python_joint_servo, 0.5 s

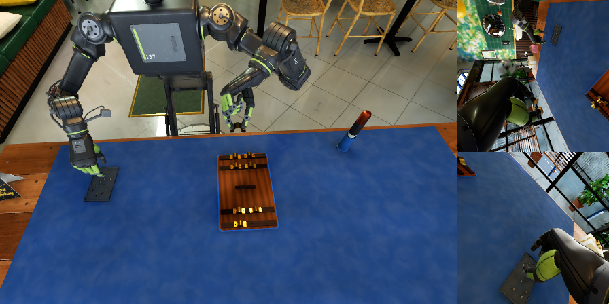R joints 29 42 -24 122 38 -89 30, 464 -219 132, 0 0 -100, 98 18 0, 23, tips 16 20 124, 15 74 126, 7 43 74, -10 40 66, -21 39 59. L joints 51 53 -10 116 87 -83 -63, 485 252 365, 74 0 -67, 1 100 0, 6, tips 15 -31 124, 16 -62 125, 7 -44 66, -10 -42 58, -21 -41 53. Torso joints 391. Base. Camera 860 225 824, -53 0 -85, 4 100 -2
right.servo_j([0.500, 0.733, -0.420, 2.136, 0.667, -1.561, 0.524])
right.gripper.move(0.023)
right.move_thumb(0.016, 0.020, 0.124)
right.move_index(0.015, 0.074, 0.126)
right.move_middle(0.007, 0.043, 0.074)
right.move_ring(-0.010, 0.040, 0.066)
right.move_little(-0.021, 0.039, 0.059)
left.servo_j([0.887, 0.927, -0.170, 2.019, 1.518, -1.455, -1.092])
left.gripper.move(0.006)
left.move_thumb(0.015, -0.031, 0.124)
left.move_index(0.016, -0.062, 0.125)
left.move_middle(0.007, -0.044, 0.066)
left.move_ring(-0.010, -0.042, 0.058)
left.move_little(-0.021, -0.041, 0.053)
torso.move(0.391)
base.move(0.000, 0.000, 0.000)

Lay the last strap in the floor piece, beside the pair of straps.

right.move_index(0.015, 0.073, 0.126)
right.move_middle(0.007, 0.043, 0.075)
left.servo_j([0.658, 0.882, -0.181, 1.892, 1.433, -1.280, -1.340])
left.gripper.move(0.000)
left.move_thumb(0.016, -0.037, 0.123)
left.move_index(0.016, -0.057, 0.124)
left.move_middle(0.007, -0.044, 0.067)
